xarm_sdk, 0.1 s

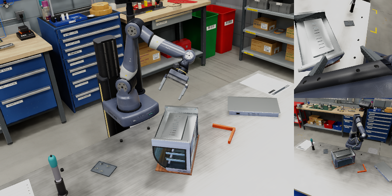R 404 86 263, 11 -71 -70, -82 -46 34, 110. Base. Camera 1599 -774 1088, -75 44 -50, 55 83 -9
arm.set_servo_cartesian([404.3, 86.1, 263.2, 154.3, -39.0, -43.7])
arm.set_gripper_position(850)
base.move(0.0, 0.0, 0.0)

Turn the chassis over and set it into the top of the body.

arm.set_servo_cartesian([410.7, 124.0, 253.7, 144.8, -39.0, -24.9])
